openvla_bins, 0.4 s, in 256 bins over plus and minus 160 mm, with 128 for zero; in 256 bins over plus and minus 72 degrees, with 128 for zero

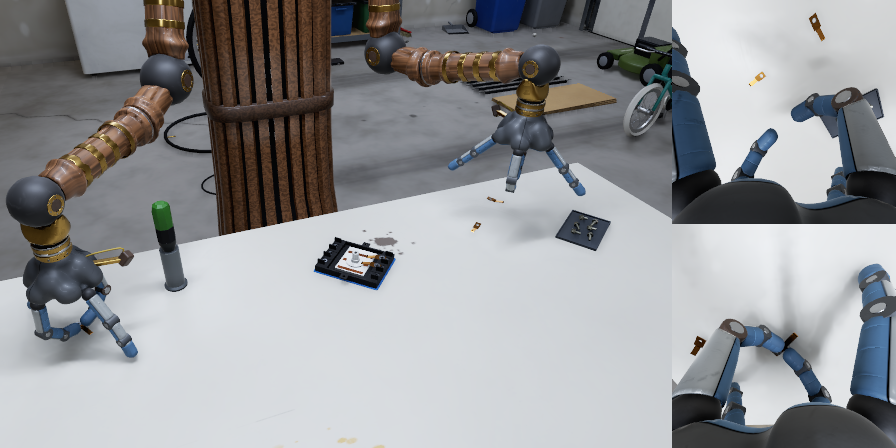R -483 198 1006, -1 83 56, -46 49 -74, 5, tips 0 -13 162, 125 0 172, 0 12 161, -132 0 169. L 418 -94 1256, -1 83 56, 41 -51 76, 34, tips 0 27 163, 146 0 158, 0 -27 163, -146 0 158. Base. Camera 745, 1 -83 -56

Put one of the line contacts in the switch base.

146 123 116 128 128 128 4 128 128 129 131 128 126 128 128 129 126 128 126 128 128 128 128 128 128 44 128 128 128 128 128 128 128 128 128 128 128 128 128 128 128
